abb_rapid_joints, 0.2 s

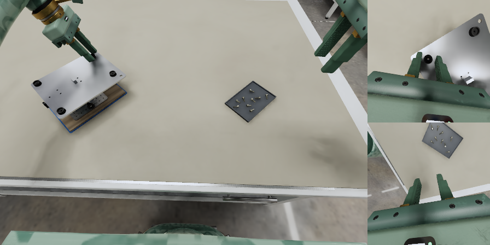R joints 125 56 -90 111 -118 126 -73, 477 -262 234, 0 0 -100, 100 -8 0, 36. L joints 85 36 -48 56 120 -121 -30, 660 313 91, 3 -34 -94, -100 -10 0, 30. Torso joints 194. Base. Camera 201 2 450, 51 1 -86, 3 -100 0
T_ROB_R: MoveAbsJ [125.0,55.7,-89.8,111.5,-117.9,126.4,-72.8], vmax, fine, tool0;
T_ROB_R: g_MoveTo 35.7;
T_ROB_L: MoveAbsJ [84.6,35.8,-47.7,55.5,119.6,-120.8,-30.0], vmax, fine, tool0;
T_ROB_L: g_MoveTo 29.6;
Set_torso [194.2];
Set_base [0.0,0.0,0.0];

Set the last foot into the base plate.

T_ROB_L: MoveAbsJ [85.3,35.7,-47.9,55.4,120.3,-121.5,-29.4], vmax, fine, tool0;
Set_base [0.0,-0.2,0.0];
